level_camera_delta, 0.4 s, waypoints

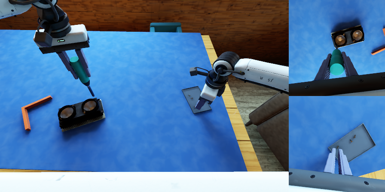R 256 566 330, 0 100 0, 50 0 87, 10. L -229 379 354, 0 100 -1, -97 0 -24, 33. Base. Head 0 56. Camera 603, 0 83 56, 100 0 0

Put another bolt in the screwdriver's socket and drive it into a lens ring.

R500500500 L502520502500500500467 B500500501
